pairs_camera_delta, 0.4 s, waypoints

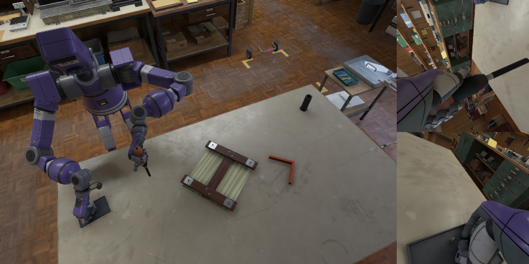R -520 412 1132, 15 63 76, -33 76 -57, 0, tips 17 36 106, 18 58 108, 6 43 73, -10 40 66. L -194 138 925, 69 70 -15, 71 -63 32, 0, tips 65 -96 79, 21 -29 72, 5 -25 64, -11 -25 58. Base. Camera 1119, -5 -61 -79

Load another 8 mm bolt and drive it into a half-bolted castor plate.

R: position x=-2 y=+1 z=+2 thumb thumb_x=+0 thumb_y=+0 thumb_z=+0 index index_x=+0 index_y=+0 index_z=+0 middle middle_x=+0 middle_y=+0 middle_z=+1 ring ring_x=+0 ring_y=+0 ring_z=-1 | L: position x=+0 y=-1 z=+0 rotation rx=+0.2 ry=-0.2 rz=+0.1 thumb thumb_x=-1 thumb_y=-1 thumb_z=+1 index index_x=+0 index_y=+0 index_z=-3 middle middle_x=+0 middle_y=-3 middle_z=-4 ring ring_x=-1 ring_y=-3 ring_z=-5 | base forward=+0 left=+0 turn_left=+0.0
